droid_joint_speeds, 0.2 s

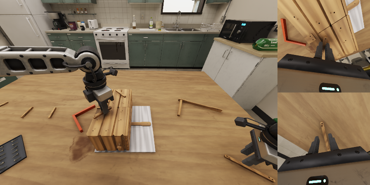R joints 33 100 -56 128 -97 67 -25, 275 -393 63, 0 0 -100, 85 -53 0, 31. L joints 105 42 -102 112 -80 84 24, 402 149 168, -1 0 -100, -69 -72 0, 10. Torso joints 355. Base. Camera 126 2 480, 78 2 -62, 2 -100 0

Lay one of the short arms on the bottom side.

[0.00, 0.00, 0.00, 0.00, 0.00, 0.00, 0.00, 0.72, -0.03, -0.03, -0.01, 0.01, -0.03, -0.03, 0.04, 1.00, 0.000, 0.000, 0.000, 0.00]
